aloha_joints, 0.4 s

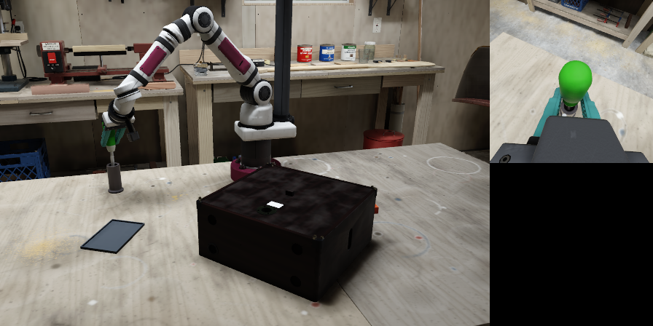R joints 68 37 98 -74 70 105, 1 -458 162, -65 -27 -71, -38 92 0, 29. Camera 1333 -389 553, -91 24 -34, 26 97 0
[1.190, 0.645, 1.706, -1.287, 1.222, 1.836, 0.36]

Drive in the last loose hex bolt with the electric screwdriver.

[1.154, 0.518, 1.673, -1.270, 1.336, 1.652, 0.00]
